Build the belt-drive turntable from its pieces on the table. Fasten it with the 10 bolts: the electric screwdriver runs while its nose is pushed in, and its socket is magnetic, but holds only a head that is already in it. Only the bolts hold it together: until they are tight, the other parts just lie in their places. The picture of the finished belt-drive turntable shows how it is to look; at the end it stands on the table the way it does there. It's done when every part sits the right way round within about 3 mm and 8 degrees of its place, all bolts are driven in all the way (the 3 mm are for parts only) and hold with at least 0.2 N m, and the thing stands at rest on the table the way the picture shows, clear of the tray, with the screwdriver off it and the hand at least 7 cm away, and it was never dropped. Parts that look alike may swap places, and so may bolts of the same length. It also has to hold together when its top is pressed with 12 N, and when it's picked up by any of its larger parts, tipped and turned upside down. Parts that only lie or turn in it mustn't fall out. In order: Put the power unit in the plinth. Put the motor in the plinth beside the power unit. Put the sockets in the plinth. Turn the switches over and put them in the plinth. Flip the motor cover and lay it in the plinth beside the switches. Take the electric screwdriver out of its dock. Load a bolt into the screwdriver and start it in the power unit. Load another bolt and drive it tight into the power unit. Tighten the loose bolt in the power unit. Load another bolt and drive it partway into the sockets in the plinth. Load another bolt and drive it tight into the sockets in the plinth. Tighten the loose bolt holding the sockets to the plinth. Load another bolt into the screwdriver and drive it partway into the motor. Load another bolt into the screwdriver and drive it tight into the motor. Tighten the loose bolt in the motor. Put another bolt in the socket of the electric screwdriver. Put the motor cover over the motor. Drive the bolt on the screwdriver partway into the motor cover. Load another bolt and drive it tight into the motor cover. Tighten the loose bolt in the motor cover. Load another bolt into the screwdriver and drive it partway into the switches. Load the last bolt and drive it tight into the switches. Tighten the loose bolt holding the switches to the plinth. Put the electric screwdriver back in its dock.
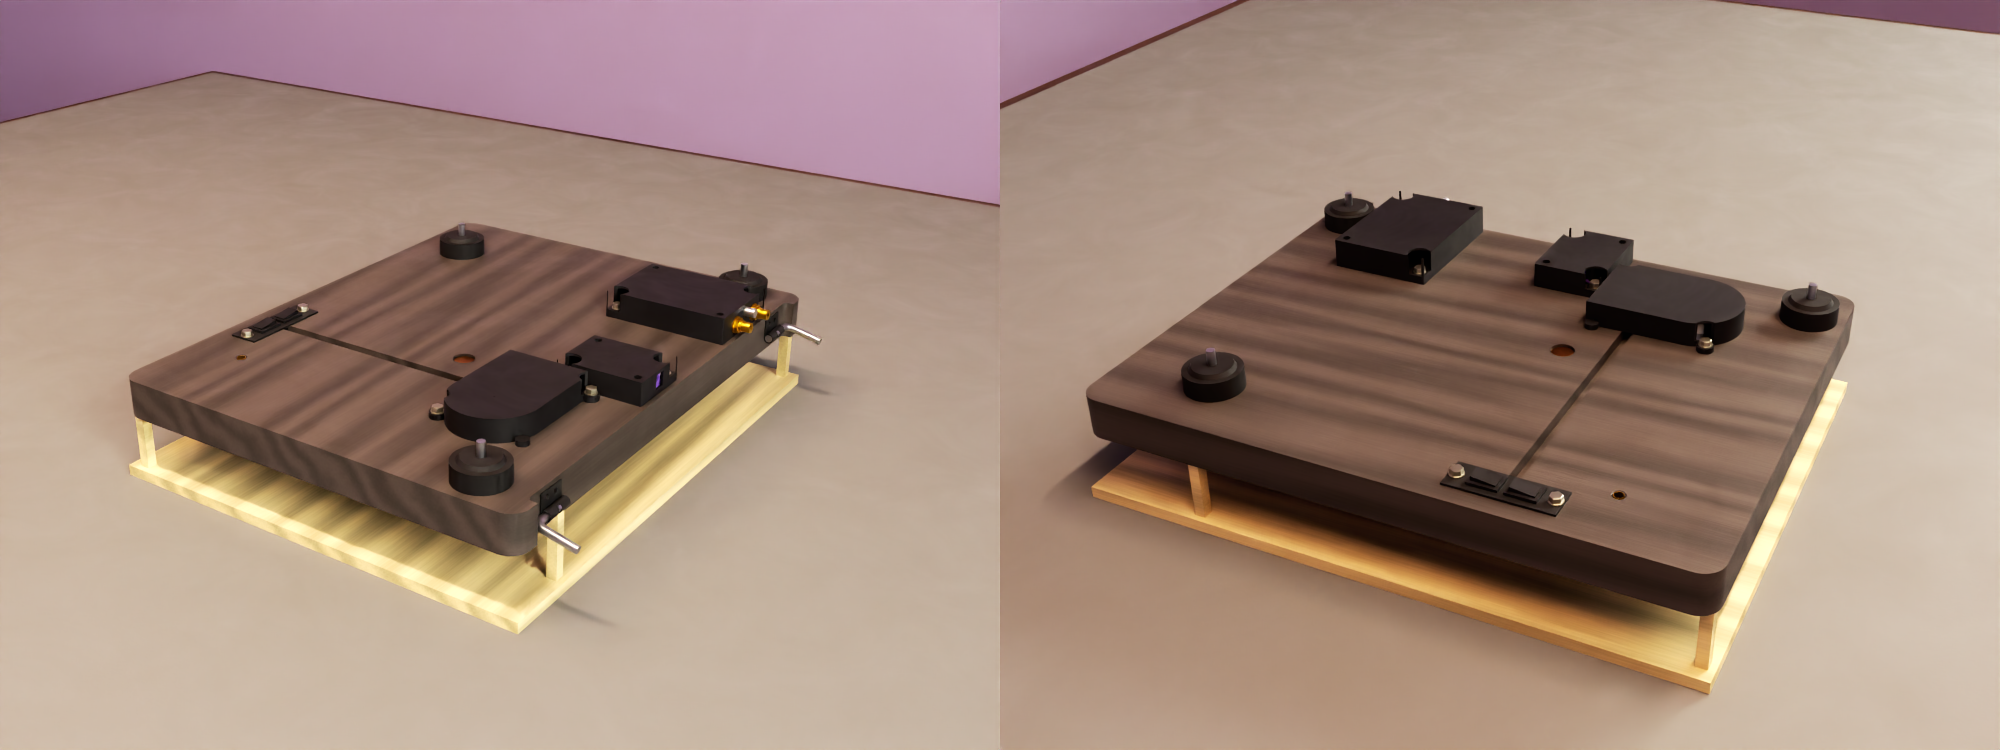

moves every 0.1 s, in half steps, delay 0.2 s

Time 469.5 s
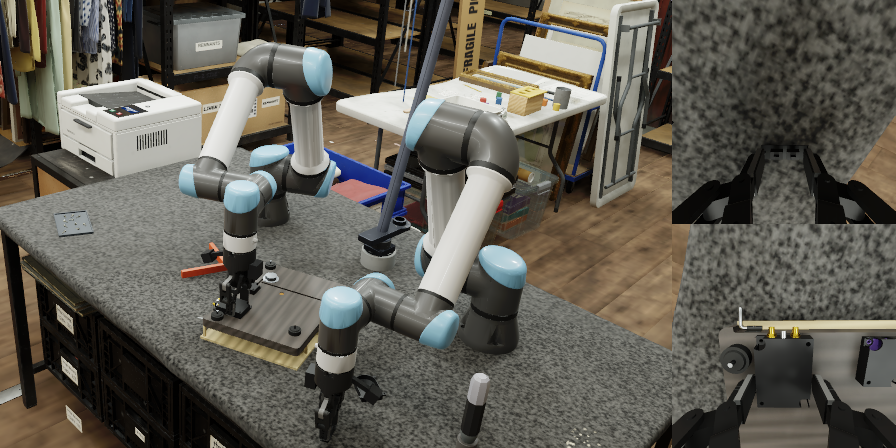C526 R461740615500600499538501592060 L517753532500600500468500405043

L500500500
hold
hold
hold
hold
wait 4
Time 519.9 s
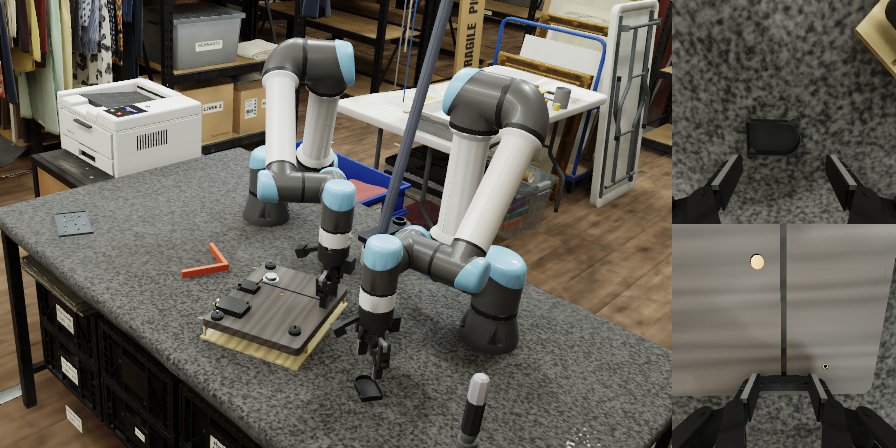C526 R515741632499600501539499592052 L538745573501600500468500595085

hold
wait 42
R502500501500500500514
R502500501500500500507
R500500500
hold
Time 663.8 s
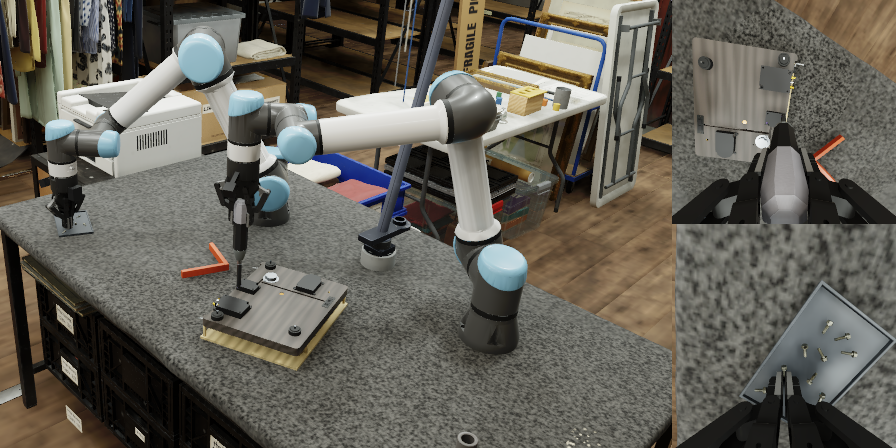C526 R324754727501600498551501586002 L459696640499600500403499524032

L501500498
L502500501
hold
L500500503
hold
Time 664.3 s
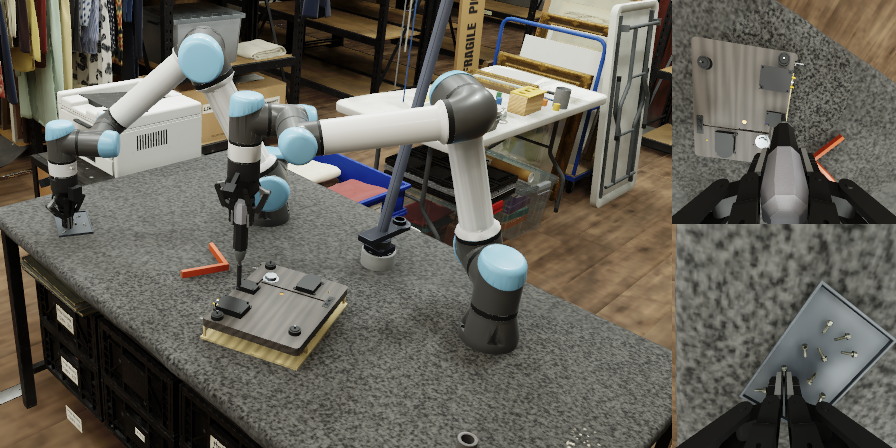C526 R324754727501600498551501586002 L459696640499600500403499524032

L499498502
L497498500
hold
L500500497
L500498497
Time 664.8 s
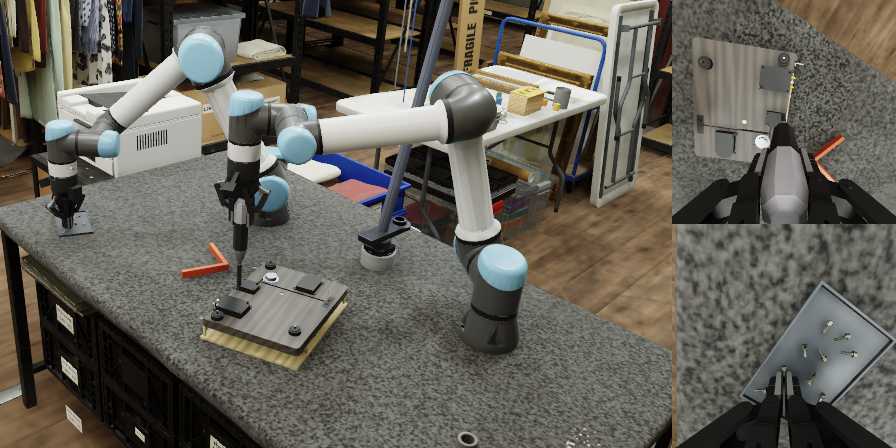C526 R324754727501600498551501586002 L459696640499600499403499524032

L500498497
L501498498
L503500500
L502500501
hold
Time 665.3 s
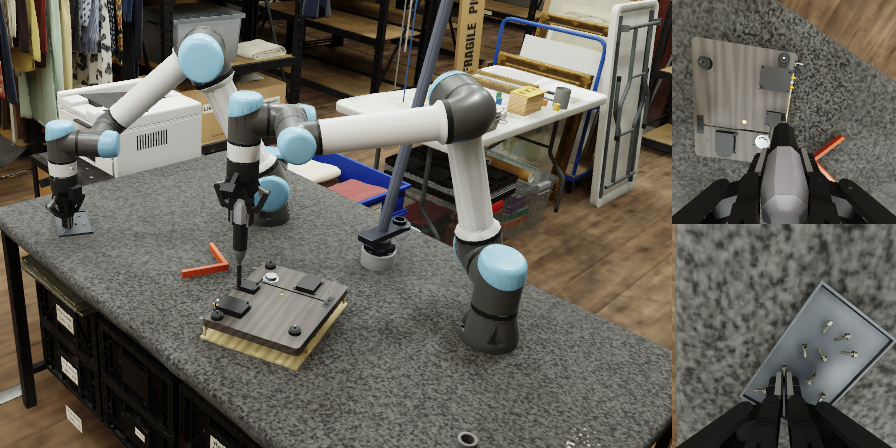C526 R324754727501600498551501586002 L459696640500600500403500524032

hold
hold
hold
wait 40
L497506500
L497510500
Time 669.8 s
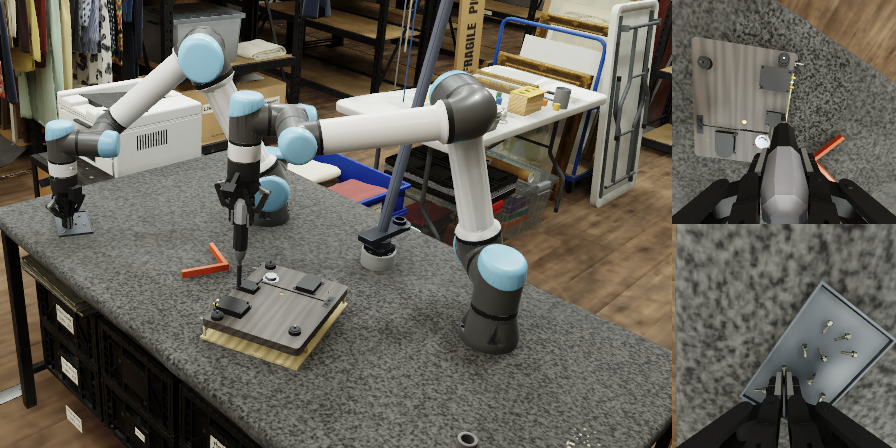C526 R324754727501600498551501586002 L459696640499600500403499524032

hold
L500506500
hold
hold
hold
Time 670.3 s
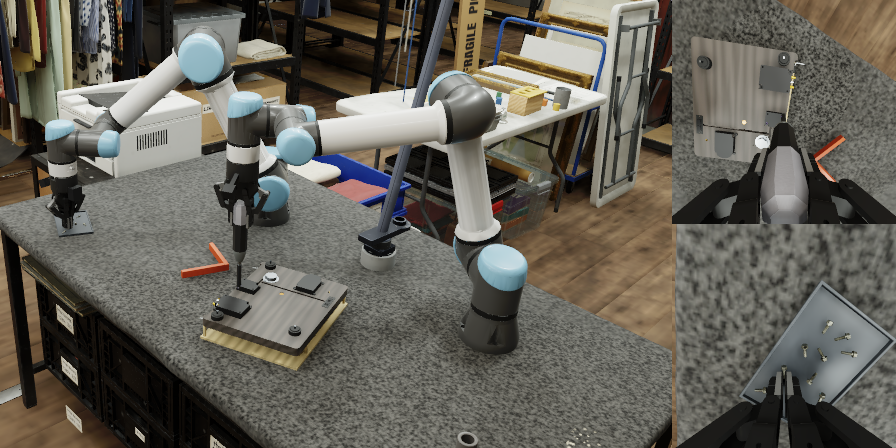C526 R324754727501600498551501586002 L459696640500600500403500524032

hold
hold
hold
hold
hold
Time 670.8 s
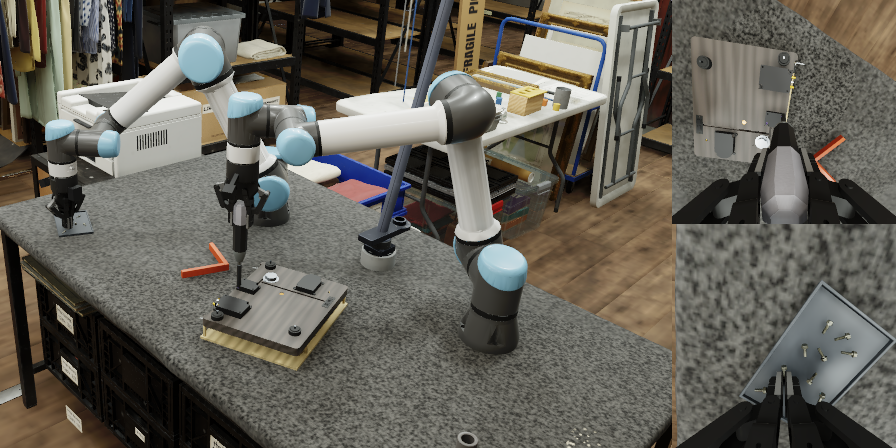C526 R324754727501600498551501586002 L459697640500600500403500524032

hold
L500502500
L500498500
L500496500
L500496500
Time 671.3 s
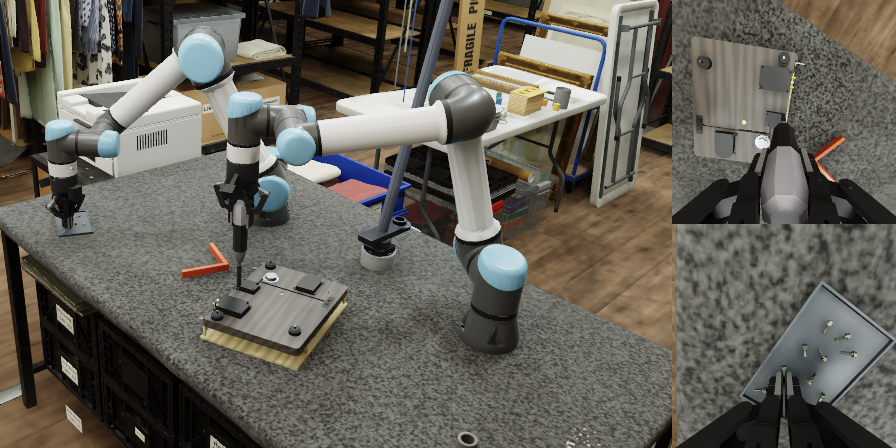C526 R324754727501600498551501586002 L459696640500600500403500524032

L500494500
L500496500
L499498502
hold
hold
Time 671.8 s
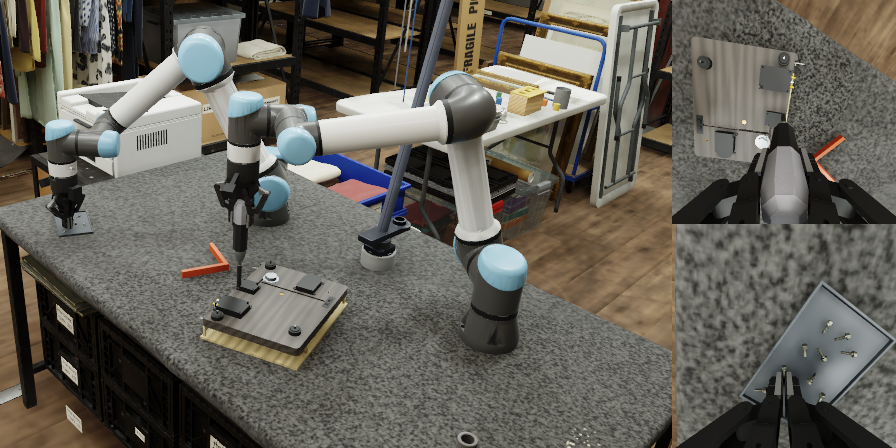C526 R324754727501600498551501586002 L459696640500600500403500524032

hold
hold
hold
hold
hold
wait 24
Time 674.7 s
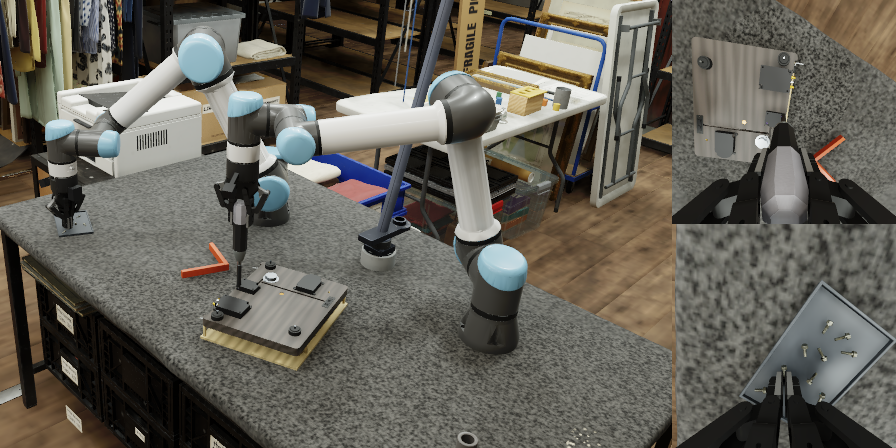C526 R324754727501600498551501586002 L459696640500600500403500524032

hold
hold
hold
hold
hold
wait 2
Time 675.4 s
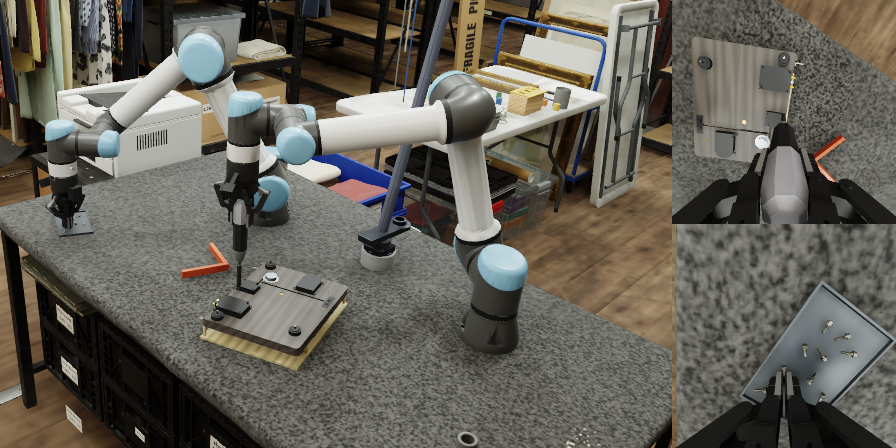C526 R324754727501600498551501586002 L459696640500600499403500524032

hold
hold
hold
hold
hold
